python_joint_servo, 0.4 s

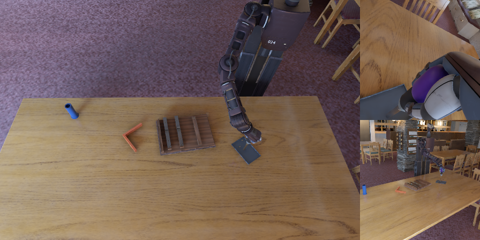R joints 72 19 -91 45 121 -61 -66, 568 -48 162, -14 2 -99, 15 99 -1, 23, tips 12 22 104, 19 56 105, 6 58 105, -9 36 47, -18 35 42. Torso joints 762. Base. Camera 1162 -314 1180, -52 -9 -85, -21 98 2
arm.servo_j([1.250, 0.337, -1.583, 0.794, 2.108, -1.069, -1.158])
arm.gripper.move(0.023)
arm.move_thumb(0.012, 0.022, 0.104)
arm.move_index(0.019, 0.056, 0.105)
arm.move_middle(0.006, 0.058, 0.105)
arm.move_ring(-0.009, 0.036, 0.047)
arm.move_little(-0.018, 0.035, 0.042)
torso.move(0.762)
base.move(0.000, 0.000, 0.000)

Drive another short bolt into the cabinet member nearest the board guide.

arm.servo_j([1.258, 0.346, -1.582, 0.813, 2.105, -1.070, -1.145])
arm.gripper.move(0.008)
arm.move_thumb(0.014, 0.037, 0.100)
arm.move_index(0.019, 0.050, 0.104)
arm.move_middle(0.005, 0.051, 0.102)
arm.move_little(-0.018, 0.034, 0.043)
